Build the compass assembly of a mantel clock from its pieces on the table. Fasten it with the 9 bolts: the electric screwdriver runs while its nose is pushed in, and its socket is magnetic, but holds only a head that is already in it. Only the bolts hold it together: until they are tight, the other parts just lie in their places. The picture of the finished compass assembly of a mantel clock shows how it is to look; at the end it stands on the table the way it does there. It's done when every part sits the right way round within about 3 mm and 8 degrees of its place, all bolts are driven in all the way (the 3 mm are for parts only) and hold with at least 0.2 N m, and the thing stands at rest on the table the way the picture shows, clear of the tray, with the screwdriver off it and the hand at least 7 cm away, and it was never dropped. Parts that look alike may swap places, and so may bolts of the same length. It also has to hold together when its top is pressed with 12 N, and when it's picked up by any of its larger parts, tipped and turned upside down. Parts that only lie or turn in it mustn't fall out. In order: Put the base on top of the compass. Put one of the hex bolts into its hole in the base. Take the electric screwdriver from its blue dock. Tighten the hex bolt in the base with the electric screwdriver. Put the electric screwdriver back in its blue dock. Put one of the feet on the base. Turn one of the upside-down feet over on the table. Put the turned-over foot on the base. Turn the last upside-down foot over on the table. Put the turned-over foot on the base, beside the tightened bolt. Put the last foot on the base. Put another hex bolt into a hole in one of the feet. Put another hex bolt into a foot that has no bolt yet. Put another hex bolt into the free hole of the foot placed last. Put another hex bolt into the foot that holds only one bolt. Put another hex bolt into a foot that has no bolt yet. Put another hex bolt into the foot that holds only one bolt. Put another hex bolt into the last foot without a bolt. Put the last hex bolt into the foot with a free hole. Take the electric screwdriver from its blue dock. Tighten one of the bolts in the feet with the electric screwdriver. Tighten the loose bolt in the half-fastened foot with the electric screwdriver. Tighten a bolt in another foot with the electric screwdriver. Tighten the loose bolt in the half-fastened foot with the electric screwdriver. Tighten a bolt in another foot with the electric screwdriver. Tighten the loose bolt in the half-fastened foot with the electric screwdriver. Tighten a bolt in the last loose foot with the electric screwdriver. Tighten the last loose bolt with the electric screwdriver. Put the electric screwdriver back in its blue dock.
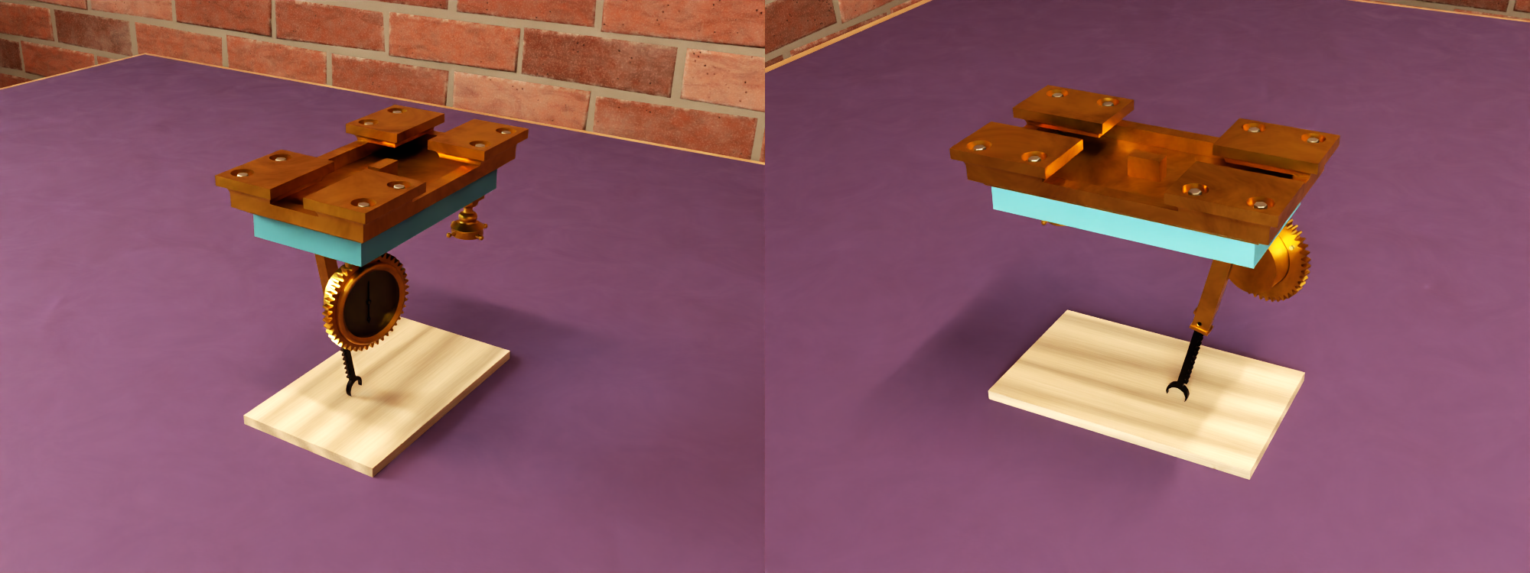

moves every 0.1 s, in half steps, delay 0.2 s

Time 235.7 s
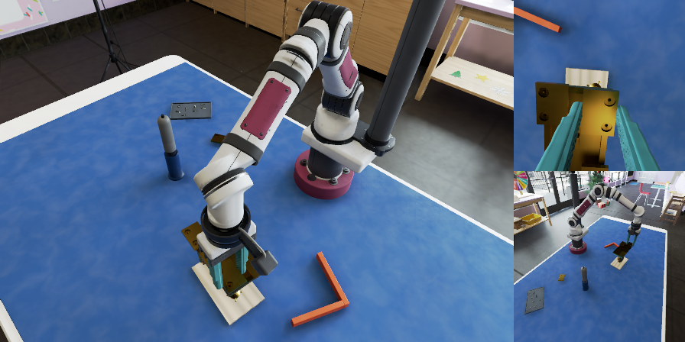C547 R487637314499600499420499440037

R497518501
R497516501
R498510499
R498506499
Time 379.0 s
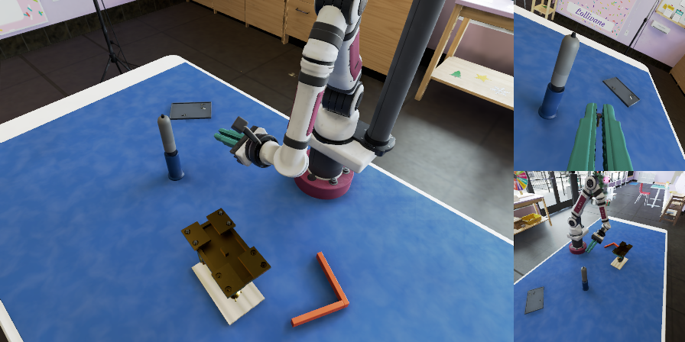C547 R479628397431532565557469576006

R530498387494446517500
R532500388490446515500
R529500389490446513500
R529504386488448511500
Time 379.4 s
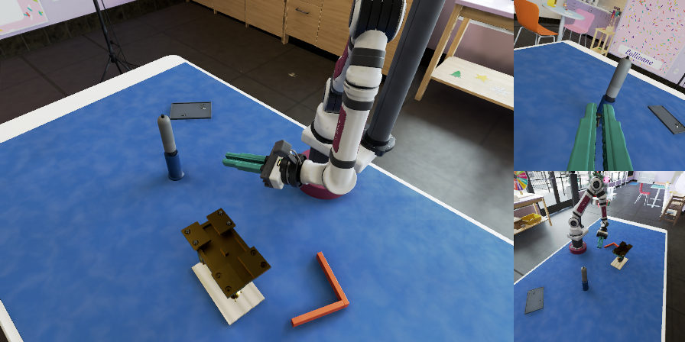C547 R485628374409523533529479593006

R531508383487448509500
R534512382487448506500
R533516384487448501500
R532518392488452500500
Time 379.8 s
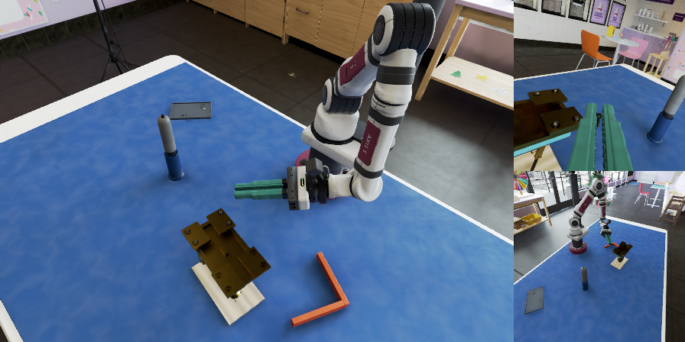C547 R491629351402518497495488599006

R530516406489458498500
R528512425491466499500
R521508447494476499500
R513504468496486500500
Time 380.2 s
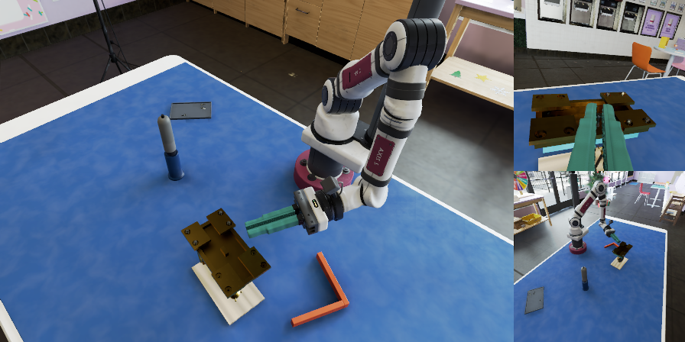C547 R497633332407517468467495594006

hold
hold
hold
hold
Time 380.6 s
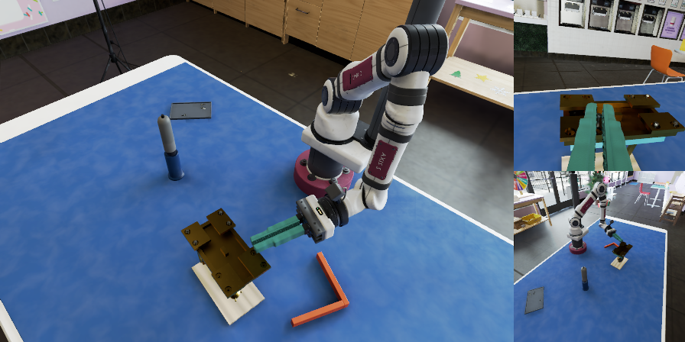C547 R499633328409516462461496592006

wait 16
R500502500
R498506499
R497510498
R498512496
R499512497
R501510498
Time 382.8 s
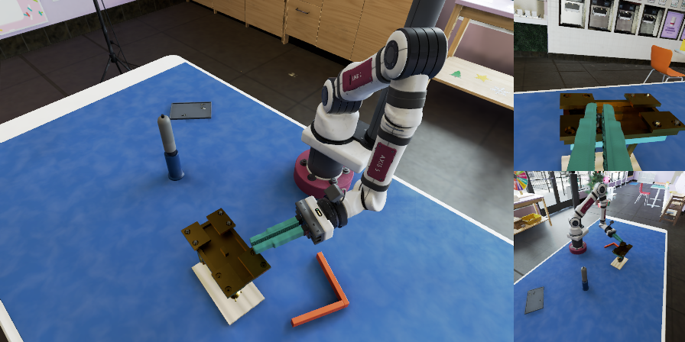C547 R498635328409516462461496592006

R500506500
R498506499
R497506501
hold
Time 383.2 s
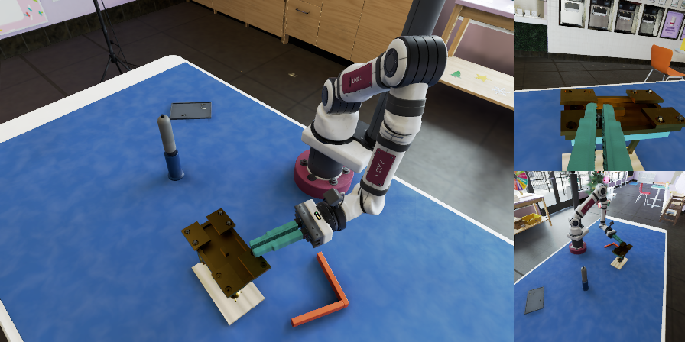C547 R498636328409516462461496592006

hold
R498500499
hold
hold
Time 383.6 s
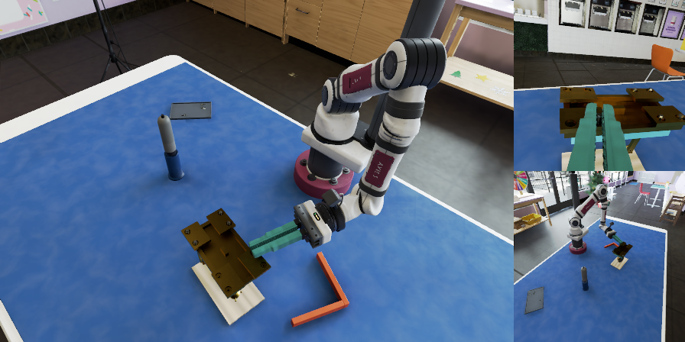C547 R498637328409516462461496592006

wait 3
R498502499
R498504499500500500514
R498504499500500500507
hold
R500500500
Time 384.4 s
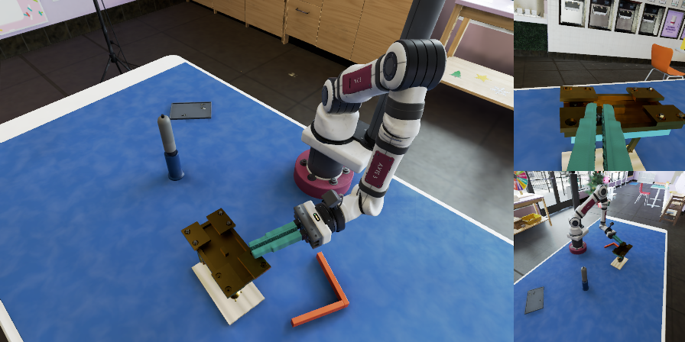C547 R498638328409517462461496592015

hold
hold
hold
hold
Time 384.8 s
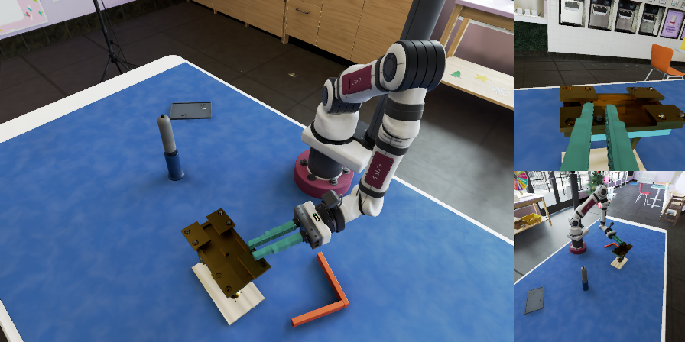C547 R498638328409516462461496592013

hold
hold
hold
hold
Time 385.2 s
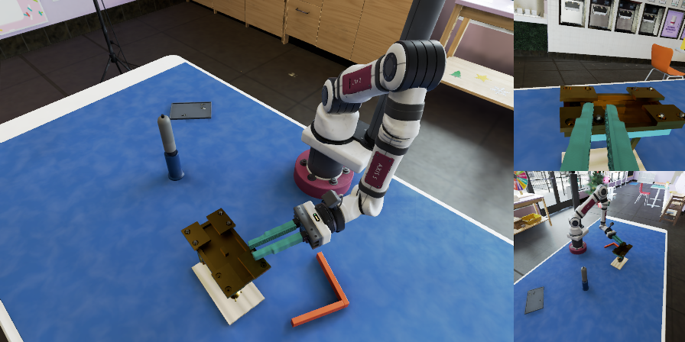C547 R498638328409516462461496592013

hold
hold
hold
hold
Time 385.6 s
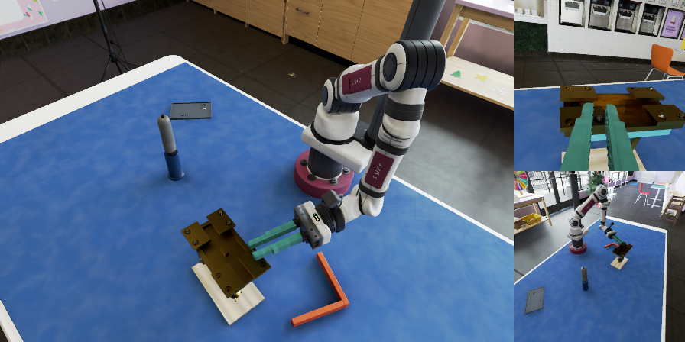C547 R498638328409516462461496592013

hold
hold
hold
hold
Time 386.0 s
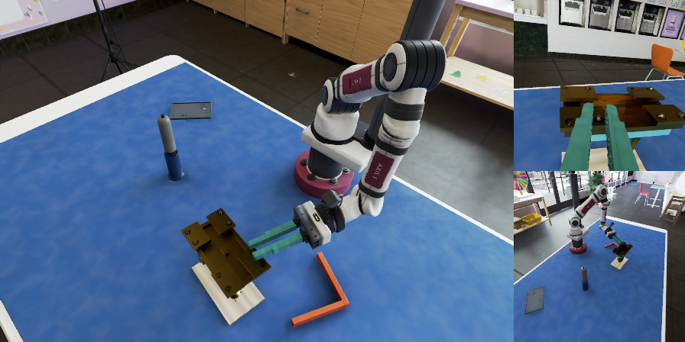C547 R498638328409516462461496592013

hold
hold
hold
hold
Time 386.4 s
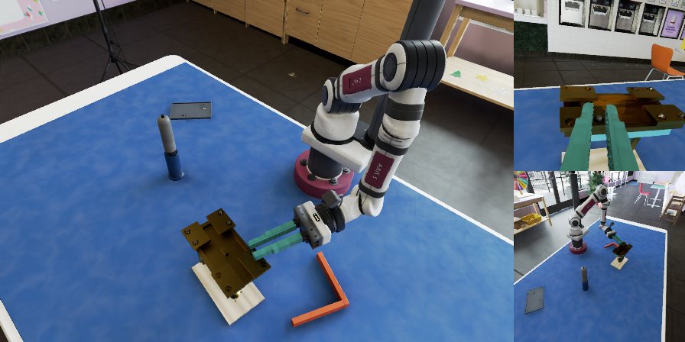C547 R498638328409516462461496592013

hold
hold
hold
hold
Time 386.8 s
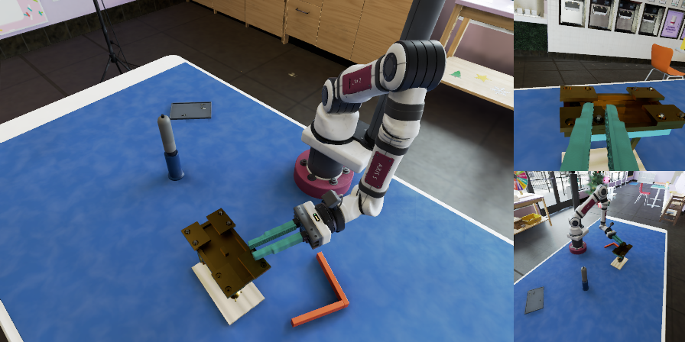C547 R498638328409516462461496592013

hold
hold
hold
hold
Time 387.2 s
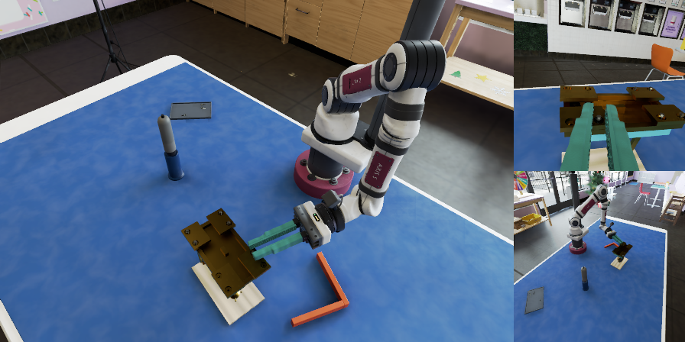C547 R498638328409516462461496592013

hold
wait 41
R500494500
R499486502
R494478513498506499500
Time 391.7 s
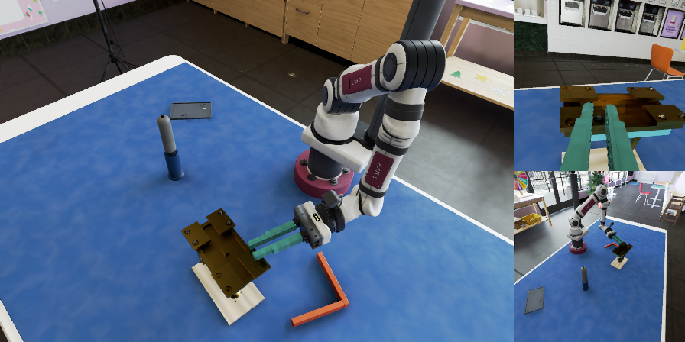C547 R498637328409516462461496592013

R490474527498512499500
R483476553499524497500
R477480578499536497504
R473488596498546496500
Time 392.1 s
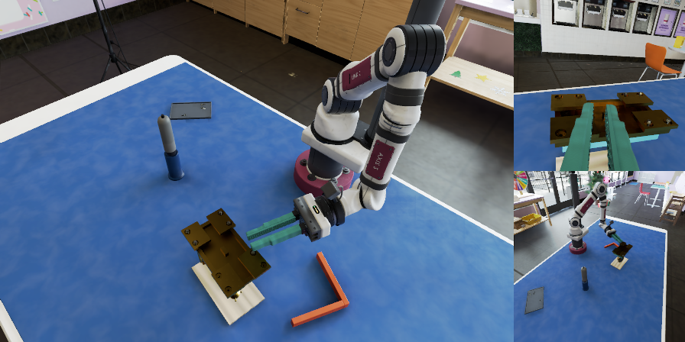C547 R496632334406518470469498595013

R468494608496552495500
R464494614495556492497
R463494616495558492500
R467498621494562491500
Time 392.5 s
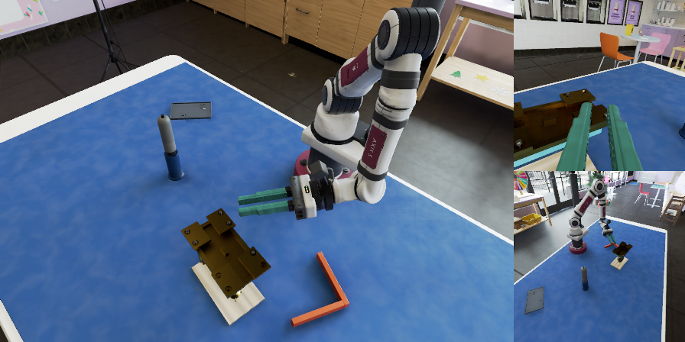C547 R490630355402521503503501600017

R470502623492564490500
R471500621492564490500
R471496619490562489500
R473498615487562490500
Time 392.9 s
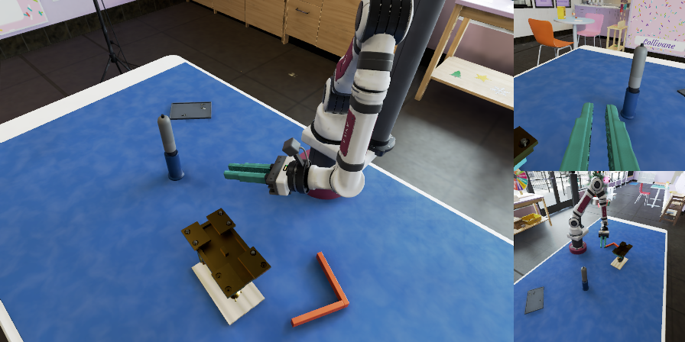C547 R483630379414529542545504589014

R476502610485562490500
R473502608483562489500
R471500607482562491500
R473498608479562492500
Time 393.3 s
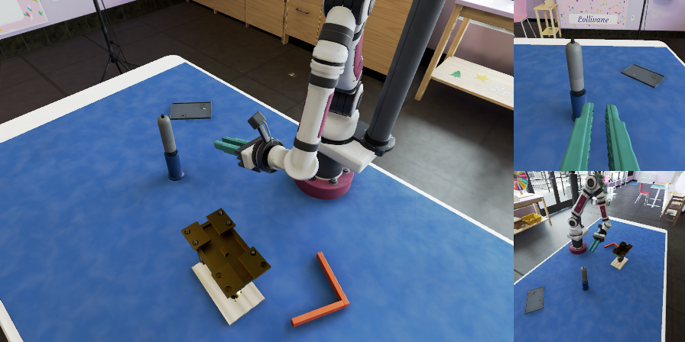C547 R477630401442542570579507561014

R475500605478560493500
R473500601476560497500
R470500597475560499500
R469502591472560499500
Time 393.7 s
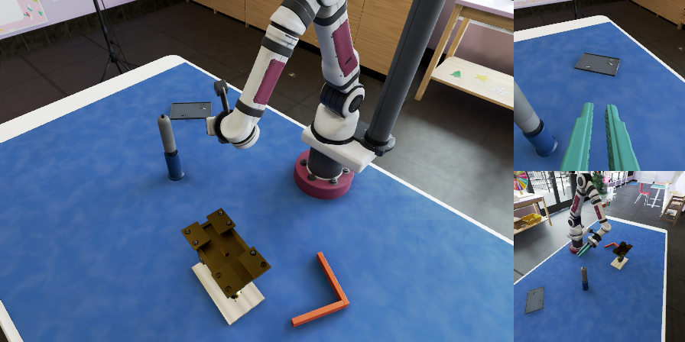C547 R471630423478557579597509521014

R470506590470560503500
R472516591471558505500
R472524591469558509500
R468534589469556511500
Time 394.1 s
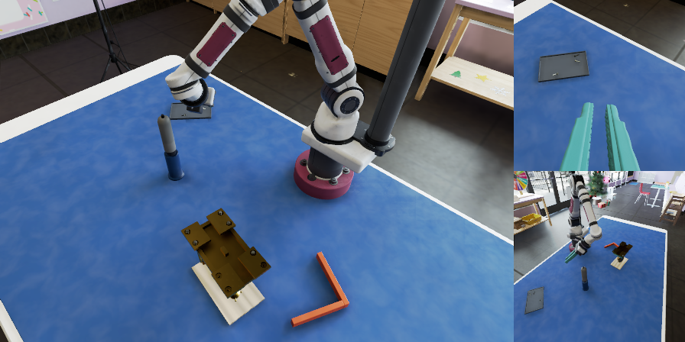C547 R464631441510573567597508476014

R465540587472554515500
R463550583471554520500
R460558579472552522500
R456562574475548525500
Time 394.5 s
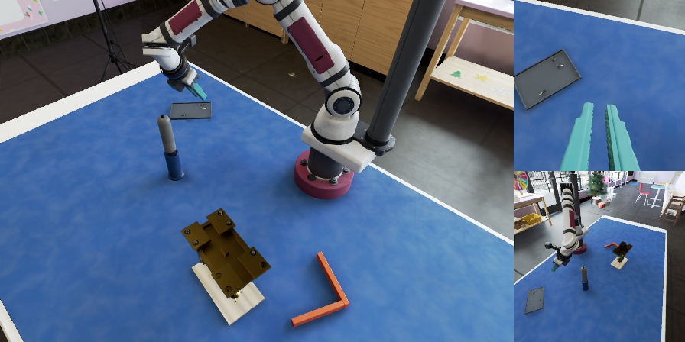C547 R457639458525588541578507438014

R455562569477546526500
R456570567480546528500
R458582568481546531500
R459584562484544533500
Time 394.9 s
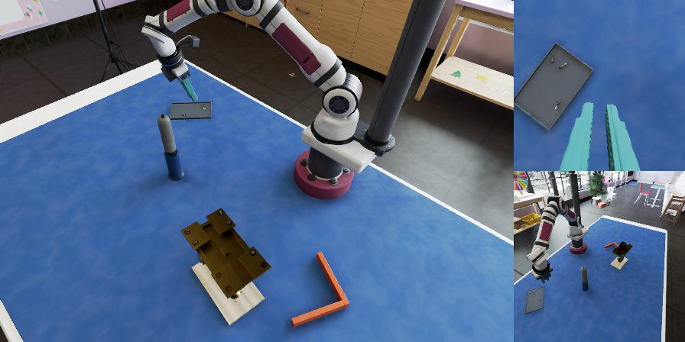C547 R448652473520597516551504414014

R461582551487540532500
R469572538491532525500
R477560526493524519500
R487540513497514512500
